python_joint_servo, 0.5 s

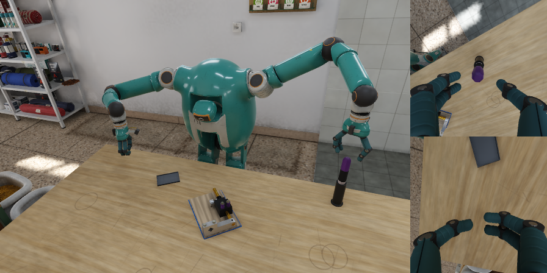R joints 40 76 -27 121 83 -97 29, 370 -331 161, 0 0 -100, 94 34 0, 17, tips 0 -18 130, 12 16 130, -12 16 130. L joints 53 128 -68 95 122 -73 -139, 252 632 262, -2 -2 -100, 51 86 -2, 63, tips 0 41 145, 12 -40 146, -12 -40 146. Torso joints 477. Base. Camera 1220 502 906, -77 -37 -53, -38 92 -9
right.servo_j([0.704, 1.332, -0.464, 2.115, 1.444, -1.699, 0.503])
right.gripper.move(0.017)
right.move_thumb(0.000, -0.018, 0.130)
right.move_index(0.012, 0.016, 0.130)
right.move_middle(-0.012, 0.016, 0.130)
left.servo_j([0.930, 2.225, -1.193, 1.657, 2.125, -1.268, -2.429])
left.gripper.move(0.063)
left.move_thumb(0.000, 0.041, 0.145)
left.move_index(0.012, -0.040, 0.146)
left.move_middle(-0.012, -0.040, 0.146)
torso.move(0.477)
base.move(0.000, 0.000, 0.000)

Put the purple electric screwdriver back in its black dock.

finish()
